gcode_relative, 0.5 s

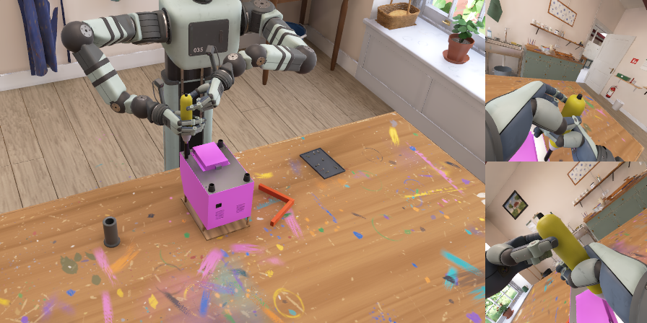R 543 -160 322, 29 96 3, 96 -29 1, 0, tips 11 44 99, 18 42 105, 3 37 103, -9 36 99. L 529 -198 378, -2 -94 -34, -100 2 0, 16, tips 13 -20 104, 14 -59 105, 5 -38 53, -9 -37 47. Base. Camera 1753 -579 1218, -71 32 -63, 37 93 7

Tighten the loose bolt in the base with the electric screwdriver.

T1 G91 G1 X-0.3 Y0.4 Z3.6 A0.0 B0.0 C0.0 S0.4
T2 G91 G1 X0.2 Y0.3 Z3.6 A0.0 B0.0 C0.0 S17.4
T2 M100 (thumb) -3.4 36.9 16.4
T2 M100 (index) -5.5 -36.3 16.4
